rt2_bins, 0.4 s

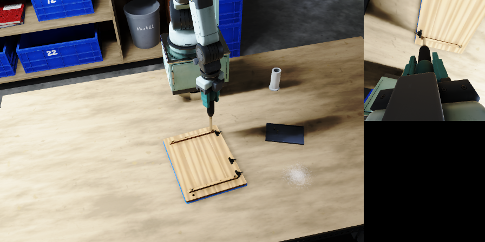R 309 -5 186, 0 0 -100, 51 -86 0, 36. Camera 1352 -247 1173, -70 9 -71, 18 98 -6

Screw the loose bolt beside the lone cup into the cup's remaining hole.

0 129 129 128 128 128 80 185
